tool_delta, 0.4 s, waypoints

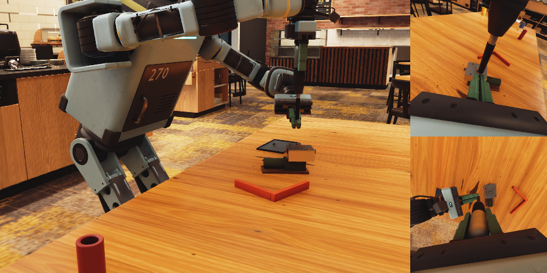R 266 80 1155, -1 100 0, 4 0 -100, 32. L 266 248 1167, -6 45 -89, -100 0 6, 3. Base. Camera 369, 0 24 97, 100 1 0

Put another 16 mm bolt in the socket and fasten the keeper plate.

R499498505500500461468 L500500500500500500497 B500500500
